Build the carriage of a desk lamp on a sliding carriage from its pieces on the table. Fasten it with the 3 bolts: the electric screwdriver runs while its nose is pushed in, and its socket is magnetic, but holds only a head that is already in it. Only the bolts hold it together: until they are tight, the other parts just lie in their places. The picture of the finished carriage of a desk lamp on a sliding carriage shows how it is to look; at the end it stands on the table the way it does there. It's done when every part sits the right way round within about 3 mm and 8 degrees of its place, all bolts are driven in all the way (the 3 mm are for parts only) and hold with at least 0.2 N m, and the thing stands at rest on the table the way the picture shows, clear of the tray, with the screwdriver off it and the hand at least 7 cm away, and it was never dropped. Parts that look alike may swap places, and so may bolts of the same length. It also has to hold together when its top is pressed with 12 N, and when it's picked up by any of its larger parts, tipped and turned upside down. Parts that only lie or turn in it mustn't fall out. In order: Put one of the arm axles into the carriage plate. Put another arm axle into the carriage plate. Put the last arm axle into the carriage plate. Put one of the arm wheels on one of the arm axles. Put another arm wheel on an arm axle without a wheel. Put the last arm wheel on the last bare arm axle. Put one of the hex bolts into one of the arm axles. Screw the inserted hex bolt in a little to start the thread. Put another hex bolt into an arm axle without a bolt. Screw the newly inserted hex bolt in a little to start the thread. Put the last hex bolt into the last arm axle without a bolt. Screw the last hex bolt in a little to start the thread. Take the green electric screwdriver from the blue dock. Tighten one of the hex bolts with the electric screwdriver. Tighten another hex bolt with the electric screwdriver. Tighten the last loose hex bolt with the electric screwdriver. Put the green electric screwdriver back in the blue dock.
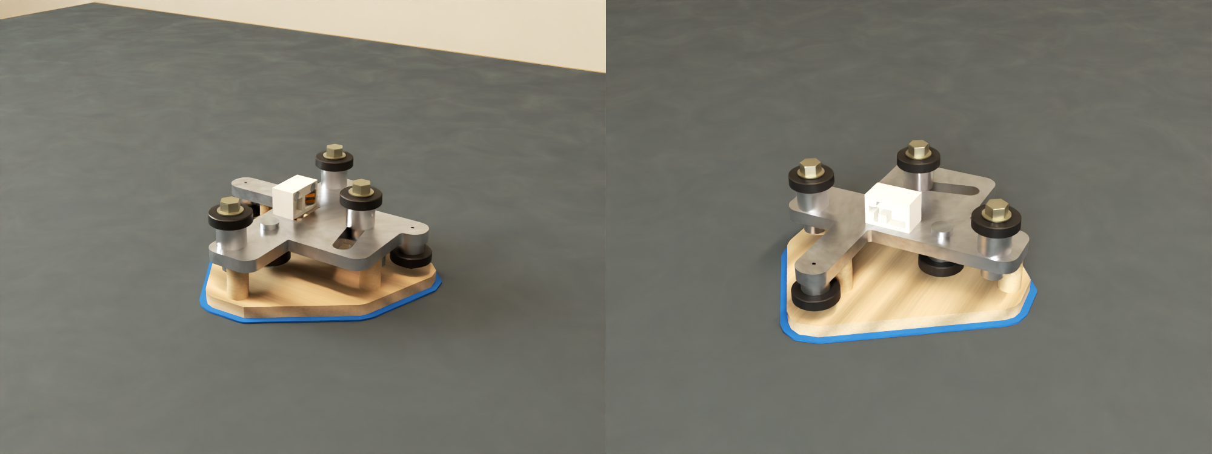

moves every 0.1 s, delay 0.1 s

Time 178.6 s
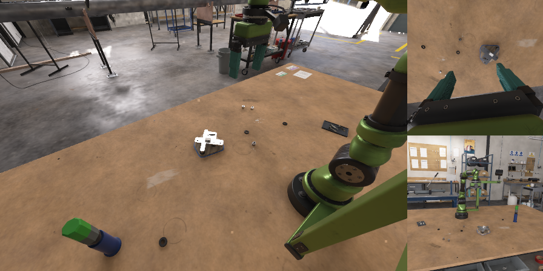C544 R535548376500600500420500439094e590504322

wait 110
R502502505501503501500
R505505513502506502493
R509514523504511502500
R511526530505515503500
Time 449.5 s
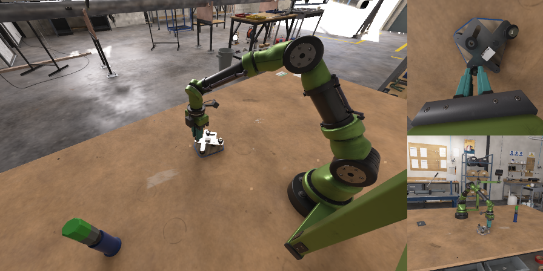C544 R495619374500600500574500432015e559525348

R500500500500484500500
hold
hold
hold
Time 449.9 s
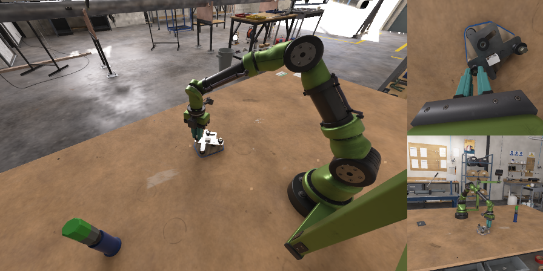C544 R495620374500600500590500456015e560526350

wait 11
R500500500500500500494
hold
hold
hold
hold
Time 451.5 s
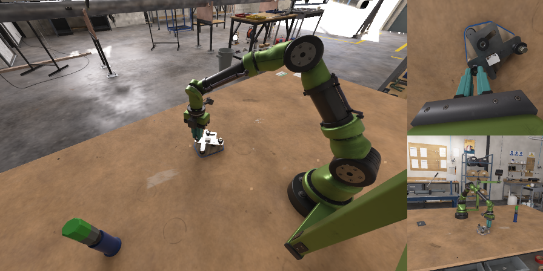C544 R495620374500600500589500455014e560526350

hold
R500500500500501500495
R500501500500510500500
R500502500500523500500
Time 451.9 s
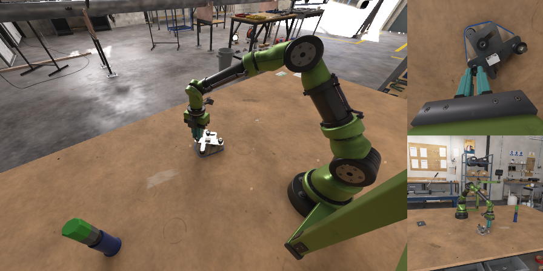C544 R495620374500600500588500453013e560526350

R500502500500536500500
R500502500500547500500
R500502500500553500500
R500502500500555500500
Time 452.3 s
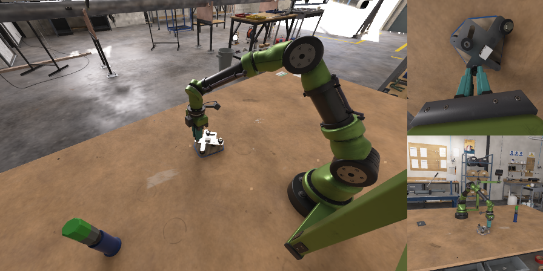C544 R495620374500600500549500413013e558525347

R500502500500556500500
R500502500500556500500
R500502499500556500500
R500502499500556500500
